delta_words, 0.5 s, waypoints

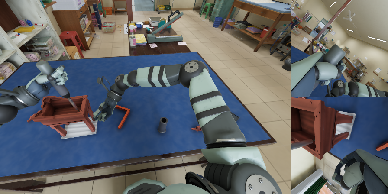R -216 426 254, -49 -7 -87, -19 98 3, 0, tips 15 34 90, 16 43 91, 5 37 56, -8 35 50. L -246 228 303, 98 -11 15, 16 6 -99, 0, tips 30 -55 85, 16 -30 59, 5 -30 58, -8 -26 54. Base. Head -23 48. Camera 1356, 0 74 67, 100 0 0

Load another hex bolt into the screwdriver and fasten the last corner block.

R left 10 down 6 near 4 tipnear 1t499501499i500498499m500500500r500500500 L down 7 tipaway 0t498496497i501493486m501491487r500489491 B500500500 E501500
